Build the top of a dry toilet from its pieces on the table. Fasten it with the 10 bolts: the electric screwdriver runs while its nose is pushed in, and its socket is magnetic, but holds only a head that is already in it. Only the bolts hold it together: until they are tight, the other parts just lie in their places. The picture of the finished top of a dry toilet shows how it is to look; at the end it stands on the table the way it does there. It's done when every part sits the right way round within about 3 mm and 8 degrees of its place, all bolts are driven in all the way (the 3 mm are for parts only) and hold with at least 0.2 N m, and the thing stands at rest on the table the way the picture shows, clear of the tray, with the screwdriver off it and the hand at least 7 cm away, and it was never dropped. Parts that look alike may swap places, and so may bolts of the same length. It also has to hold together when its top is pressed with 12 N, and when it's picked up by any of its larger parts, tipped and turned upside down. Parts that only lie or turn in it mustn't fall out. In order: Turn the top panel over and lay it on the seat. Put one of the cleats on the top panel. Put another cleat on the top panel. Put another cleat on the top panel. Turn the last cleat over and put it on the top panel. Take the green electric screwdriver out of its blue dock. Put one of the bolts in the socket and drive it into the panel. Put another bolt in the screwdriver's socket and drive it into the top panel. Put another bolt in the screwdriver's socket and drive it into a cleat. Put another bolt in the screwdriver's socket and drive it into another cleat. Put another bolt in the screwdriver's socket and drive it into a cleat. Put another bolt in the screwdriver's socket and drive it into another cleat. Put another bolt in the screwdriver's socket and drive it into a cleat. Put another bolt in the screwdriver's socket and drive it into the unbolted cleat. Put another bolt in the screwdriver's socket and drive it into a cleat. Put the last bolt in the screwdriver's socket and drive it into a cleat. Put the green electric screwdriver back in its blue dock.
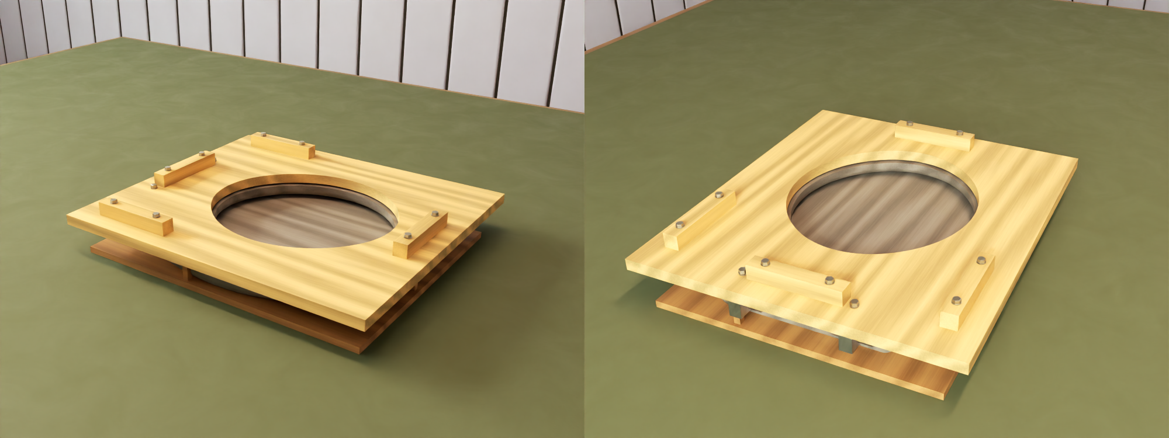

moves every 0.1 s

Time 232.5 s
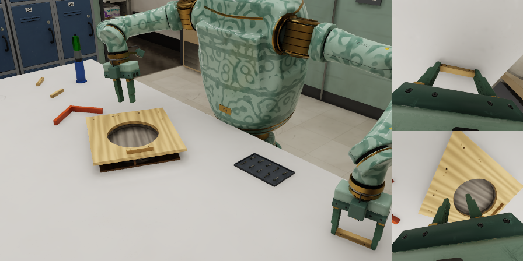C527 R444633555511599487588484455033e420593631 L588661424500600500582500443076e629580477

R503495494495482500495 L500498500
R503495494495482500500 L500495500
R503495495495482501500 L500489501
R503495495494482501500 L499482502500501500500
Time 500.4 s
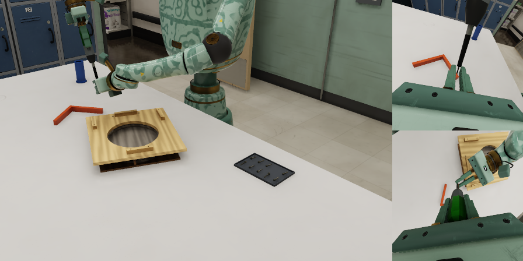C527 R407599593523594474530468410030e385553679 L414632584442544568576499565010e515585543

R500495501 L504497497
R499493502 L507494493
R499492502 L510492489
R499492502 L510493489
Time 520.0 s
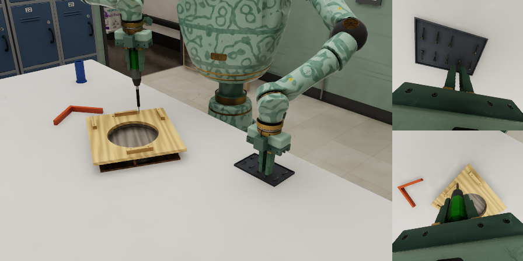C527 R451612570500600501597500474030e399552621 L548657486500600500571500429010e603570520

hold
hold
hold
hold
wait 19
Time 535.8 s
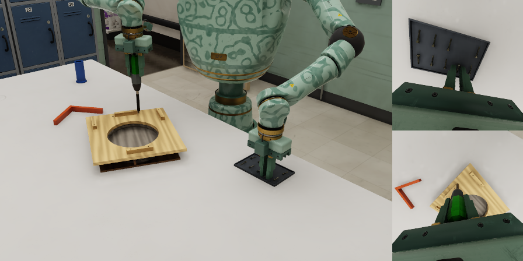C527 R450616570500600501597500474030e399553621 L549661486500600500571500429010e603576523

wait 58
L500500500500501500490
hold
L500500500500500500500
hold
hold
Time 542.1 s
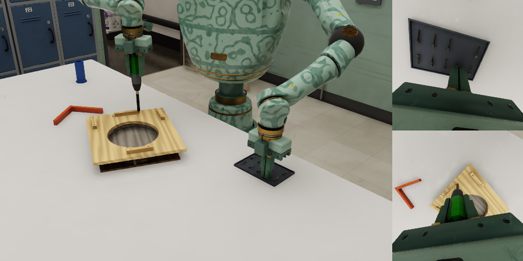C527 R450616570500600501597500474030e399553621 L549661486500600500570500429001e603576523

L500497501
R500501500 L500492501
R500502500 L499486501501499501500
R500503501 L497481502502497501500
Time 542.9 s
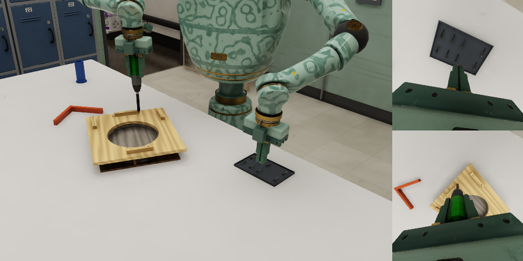C527 R450617570500600501597500474030e400554622 L544649489495599510581510443001e604572521

L483491509511484503500
L483491509511484503500
L483491509511484502500
R500504501 L483492509511484501500
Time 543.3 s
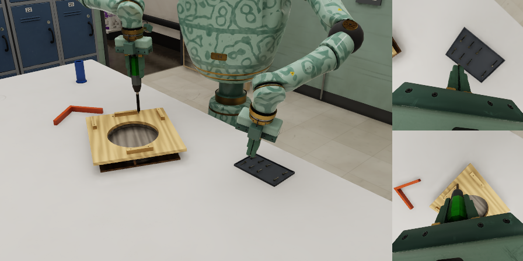C527 R450617570500600501597500474030e400554621 L537646493488597523592520466001e601572520

L483491509511484501500
L484491509512485501500
R500504500 L483490509512485500500
L483490509513485499500
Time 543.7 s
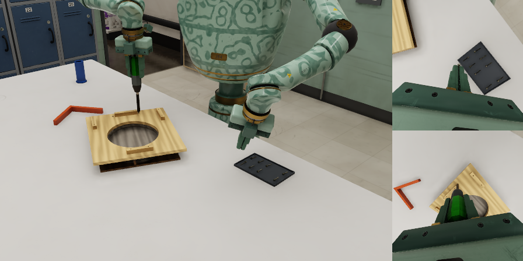C527 R450617570500600501597500474030e400554621 L530642497481592536597523491001e596571519

L484490508513485499500
R500504501 L484490508513486499500
L484490507513486498500
R500504501 L483489507513486497500
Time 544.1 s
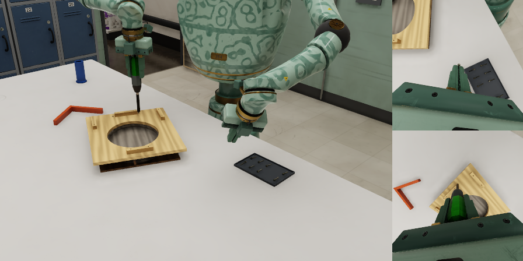C527 R450617570500600501597500474030e400554621 L523638500475584548597520515001e591571518

L484489507513486497500
L484488508514487497500
R500504501 L485489507513488497500
L487490506512490497500
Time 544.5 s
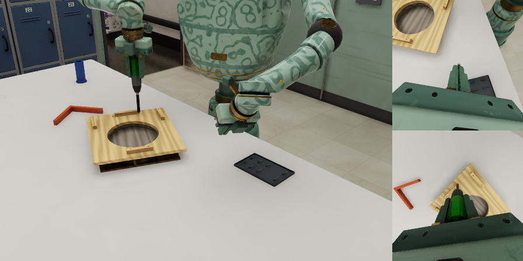C527 R450618570500600500597500474030e400554621 L517633503469576558593511536001e585570517

R500505500 L490493505509492497500
L493495504506495498500
hold
L499499500501499500500
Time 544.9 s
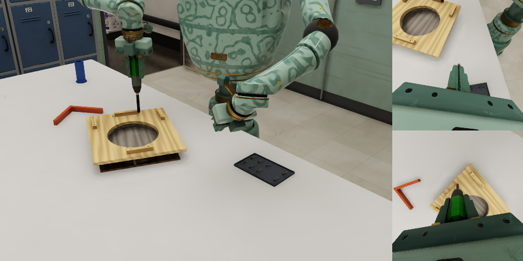C527 R450618570500600501597500474030e400554621 L515632504467572561591505542001e583570517

hold
hold
hold
R500505501
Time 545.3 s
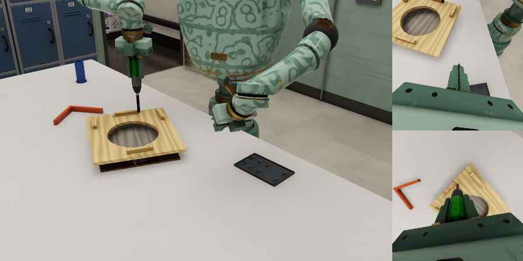C527 R450618570500600501597500474030e400554621 L515632504467572561590505542001e583570517

hold
hold
hold
hold
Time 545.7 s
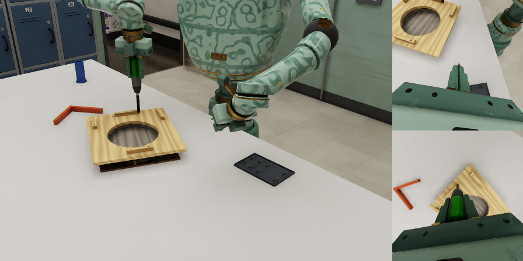C527 R450618570500600501597500474030e400554621 L515632504467572561590505542001e583570517

hold
hold
hold
R500505501
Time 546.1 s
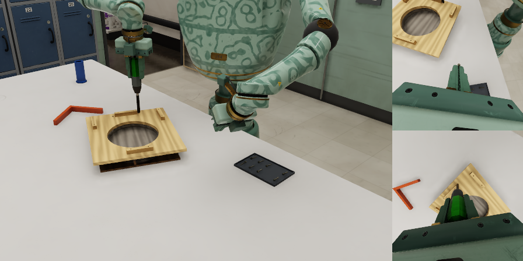C527 R450618570500600501597500474030e400554621 L515632504467572561590505542001e583570517

hold
hold
hold
hold
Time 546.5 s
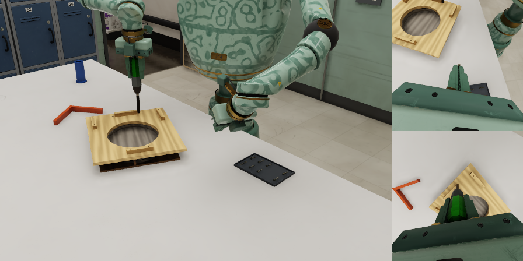C527 R450618570500600501597500474030e400554621 L515632504467572561590505542001e583570517

hold
hold
R500504500
R500505500
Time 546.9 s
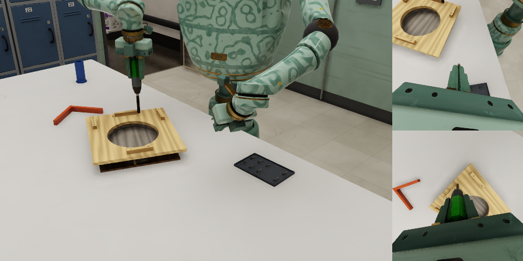C527 R450619570500600501597500474030e400554621 L515632504467572561590505542001e583570517

hold
hold
hold
hold
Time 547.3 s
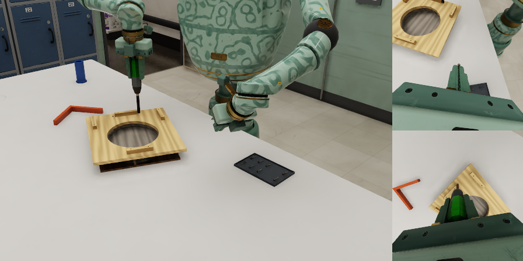C527 R450619570500600501597500474030e400554621 L515632504467572561590506542001e583570517

hold
hold
hold
hold
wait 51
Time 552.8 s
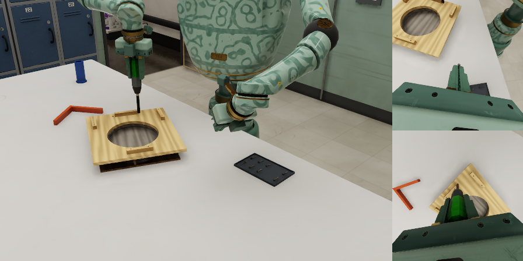C527 R450619570500600501597500474030e400554621 L515632504467572561590506542001e583570517

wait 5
R500504501
R500503501
R500502501
R500500501
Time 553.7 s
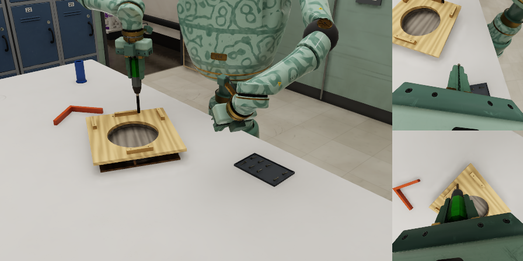C527 R450618570500600501597500474030e400554621 L514632504467572561590505542001e583570517

R500498501
R500494501
R500490500
R501484499
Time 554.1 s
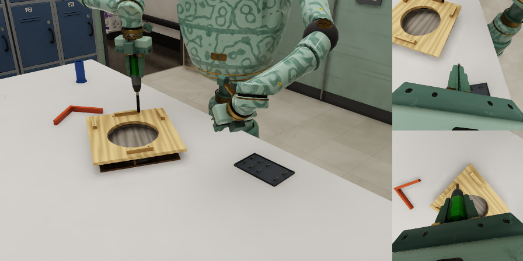C527 R450616570500600501597500474030e399553622 L514632504467572561590505542001e583570517

R503480498499500500500
R509481495497500499500
R516483490495500498500
R526486482492500497500
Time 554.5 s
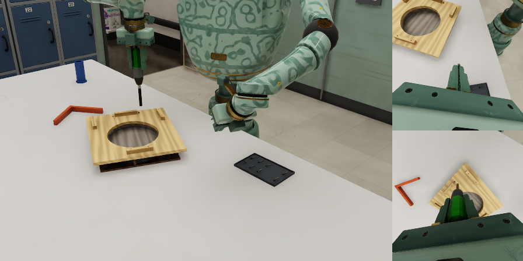C527 R453610569501600498596498474030e399550619 L514632504467572561590505542001e583570517

R534489475488500496500
R539491471486500495500
R541492470486500494500
R542491469486500494500
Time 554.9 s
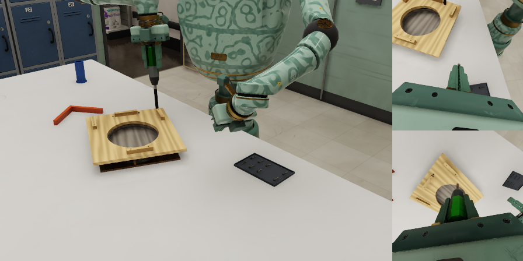C527 R468605556507598479596487475030e404553608 L514632504467572561590505542001e583570517

R542491470485500494500
R543490471485500494500
R542489472485500494500
R542488471485500494500
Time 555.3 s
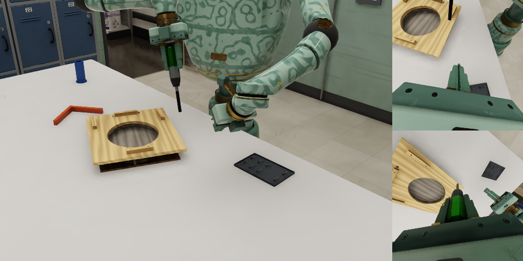C527 R485602544514591460595476479030e412558596 L514632504467572561590505542001e583570517

R541489471485500494500
R538491472487500494500
R534494475488500495500
R526499479491500497500
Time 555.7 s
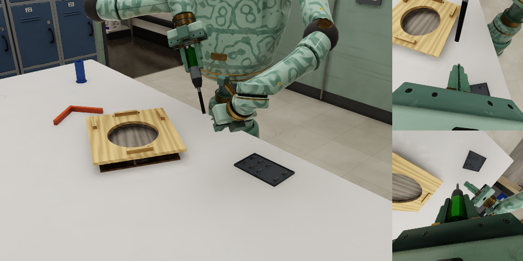C527 R501599532521581444592465484030e422564587 L514632504467572561590505542001e583570517

R518503484494500498500
R509505489
R504505494
R501503498
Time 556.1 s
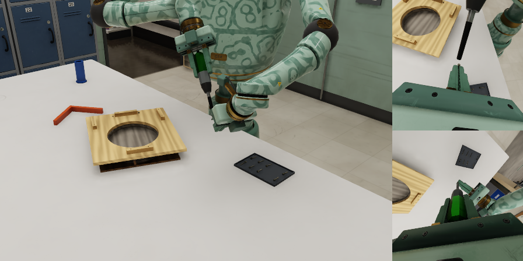C527 R506601526522577441592463486030e426568584 L514632504467572561590505542001e583570517

hold
L500499501
R500499500499500500500
hold
R500499501
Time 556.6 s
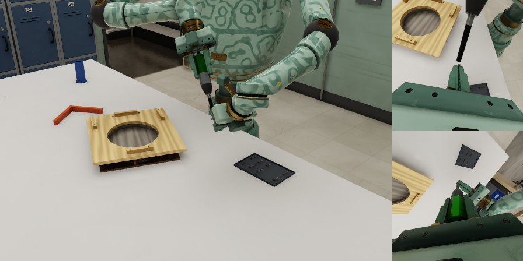C527 R506601526522577440592463486030e426568584 L514631504467572561590505542001e583570517

hold
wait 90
R502501501
R503502501
R503503501
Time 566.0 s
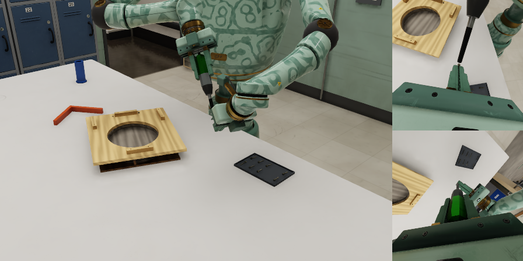C527 R507602526522577440592463486030e427569584 L514632504467572561590505542001e583570517

R502502500
R501502499
R500502498
R501501499
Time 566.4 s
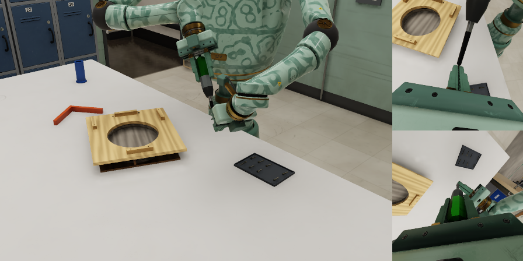C527 R507603525522577440592463486030e427570584 L514632504467572561590505542001e583570517

R501500500
hold
R500500500
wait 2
Re505517507 L500498501
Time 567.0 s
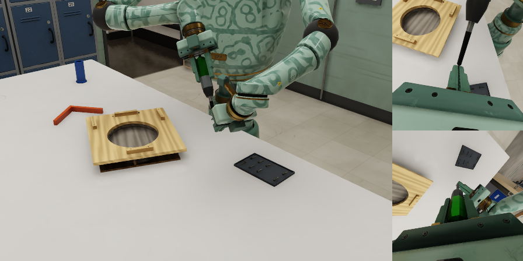C527 R507603525522577440592463486030e428570584 L514632504467572561590505542001e583570517

hold
hold
hold
hold
L500499501
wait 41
R501500500
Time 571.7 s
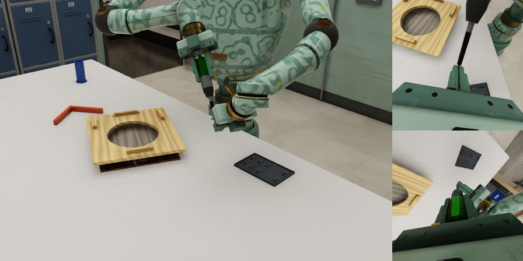C527 R507603525522577440592463486030e429574586 L514632504467572561590505542001e583570517

R501502498
R501504497
R502505496
R502504497
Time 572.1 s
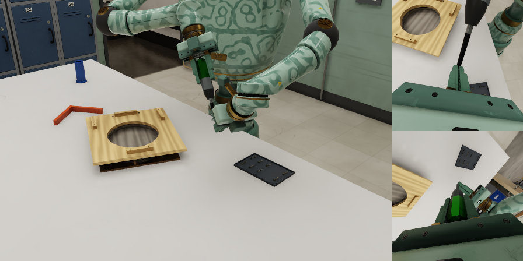C527 R508605524522577440592462486030e429575586 L515632503467573561590505542001e583570517

R501502498
hold
hold
R500500500
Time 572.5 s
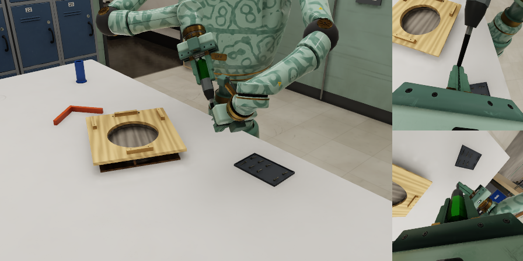C527 R508605524522577440592463486030e430575586 L515632503467572561590505542001e583570517

R500498501
R500497502
R500498501
R500498501
hold
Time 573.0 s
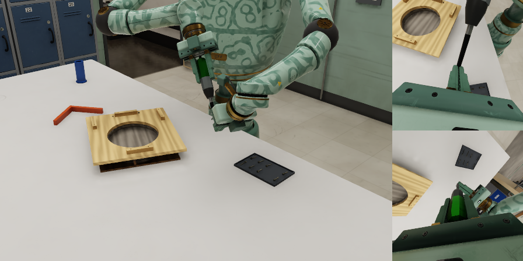C527 R507604525522577440592463486030e429575586 L514631504467572561590505542001e583570517

hold
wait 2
Re509522510
hold
hold
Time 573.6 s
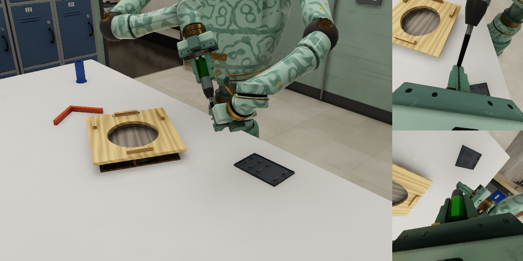C527 R508604525522577440592463486030e432580588 L515631504467572561591505542001e583570517

hold
hold
hold
hold
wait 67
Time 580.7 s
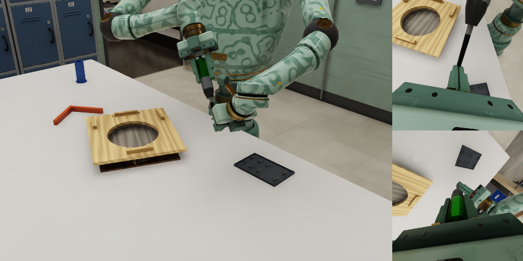C527 R508604525522577440592463486030e432580588 L514631504467572561590505542001e583570517

L500500501500500500514
L500500501500500500508
hold
R500498501 L501498499
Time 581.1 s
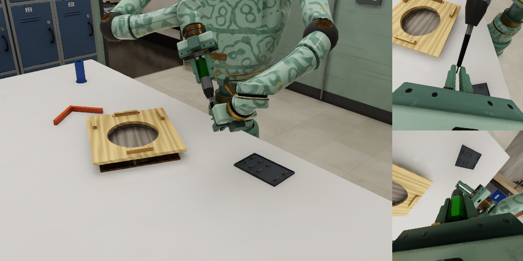C527 R508604525522577440592463486030e432580588 L514632504467572561590505542009e583570518

R499497503 L502495497
R496495505500500500500 L504492494499500500500
R492494508501500500500 L506491492498501500500
R483494511504500501500 L509493491496504501500
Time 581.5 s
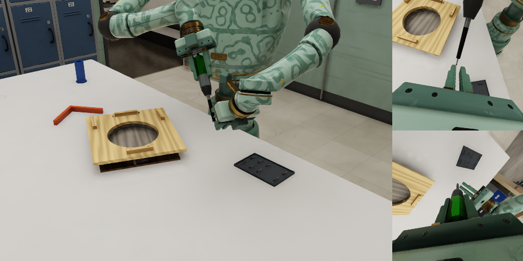C527 R506603527522577441592463486030e430579589 L516629502467573561591506542009e584569517

R474496514506500502500 L510496491493506502500
R465498516508500503500 L511503494490509503500
R458500519510500504500 L511508497488511504500
R454501521511500504500 L512512498488512504500
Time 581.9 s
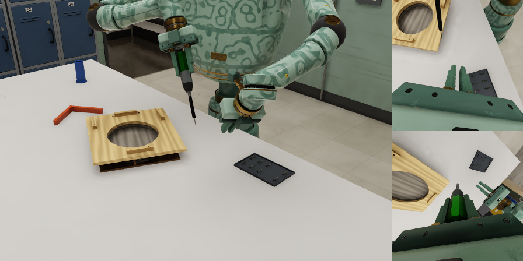C527 R493602533519584450593468482030e420574595 L520630499471579555594515529009e587568517

R453501521511500505500 L512512497487512503500
R452501522511500505500 L512512497487513503500
R452500522511500505500 L512511498487514502500
R453499523511500504500 L513511497487514502500
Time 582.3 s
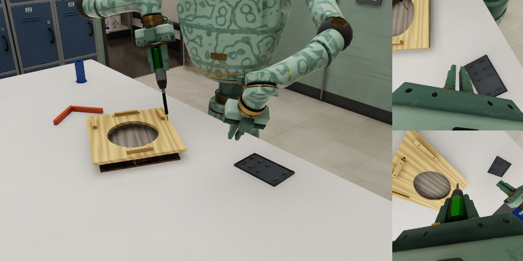C527 R471603544513593466595478477030e409565606 L526636497478587543597523505009e592569517

R453499522511500504500 L512511497488514502500
R453499522511500505500 L512511497488514501500
R452499521511500505500 L512510497488514500500
R453499522511500505500 L513510497488514500500
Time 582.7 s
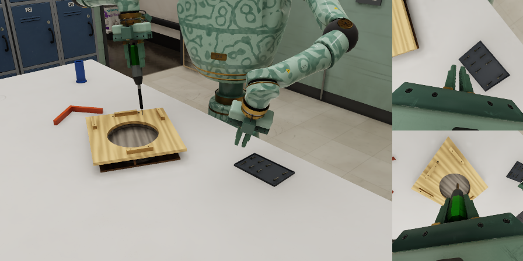C527 R454603551508597479596486475030e402557617 L530640496483593533596523484009e597571519

R454499522512500505500 L513510497489515500500
R456500522511500505500 L513510497489515499500
R458501520510501504500 L512509496489515499500
R466506516508501503500 L512509496489515498500
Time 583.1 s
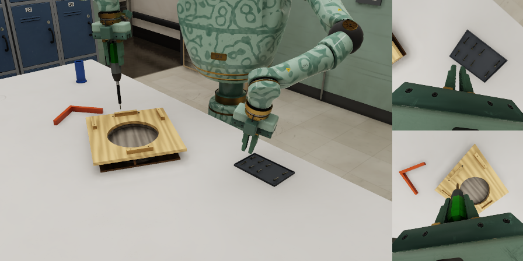C527 R434604561502600496596497473030e398552627 L536645494490598519589517457009e601572520

R475512511506500502500 L512508496490515498500
R487516506 L513509496490515497500
R495515503501500501500 L513509496491515497500
R499510501 L512510497492514497500e505500501
